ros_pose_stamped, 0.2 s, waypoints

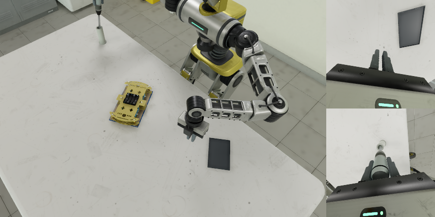R 280 -593 1029, 14 -5 -99, -99 3 -15, 35. L 430 310 898, 0 1 -100, -26 97 0, 10. Base. Camera 858 651 1822, -38 -46 -80, -76 65 -1
right_pose: {position: {x: 0.2798, y: -0.5929, z: 1.0293}, orientation: {x: -0.692, y: 0.717, z: -0.070, w: 0.033}}
right_gripper: {position: 0.0349}
left_pose: {position: {x: 0.4298, y: 0.3102, z: 0.8982}, orientation: {x: -0.131, y: 0.991, z: 0.002, w: 0.001}}
left_gripper: {position: 0.0099}
base: {forward: 0.0000, left: 0.0000, turn_left: 0.000}

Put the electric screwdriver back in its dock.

right_pose: {position: {x: 0.2938, y: -0.5964, z: 1.0153}, orientation: {x: -0.694, y: 0.719, z: -0.033, w: 0.012}}
right_gripper: {position: 0.0246}
left_pose: {position: {x: 0.4298, y: 0.3104, z: 0.8981}, orientation: {x: -0.131, y: 0.991, z: 0.002, w: 0.001}}
